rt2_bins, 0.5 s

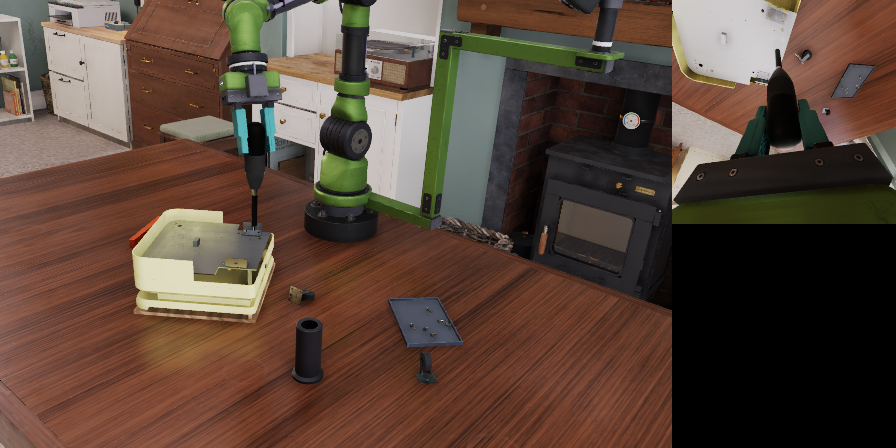R 333 77 1038, 14 32 -94, -91 42 0, 37. Camera 1057 870 1362, -70 -59 -40, -66 75 5

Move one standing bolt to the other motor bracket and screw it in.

0 102 107 112 129 126 128 254
